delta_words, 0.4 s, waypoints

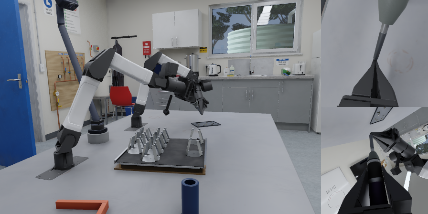R 143 159 1154, 73 25 63, -59 -23 77, 33. L 210 245 1240, 18 79 -58, -89 38 25, 1. Camera 344, 0 16 99, 100 3 0

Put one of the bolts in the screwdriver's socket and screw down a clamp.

R left 1 down 1 tipaway 0 close 10 L left 1 down 2 away 1 tipaway 0 close 1
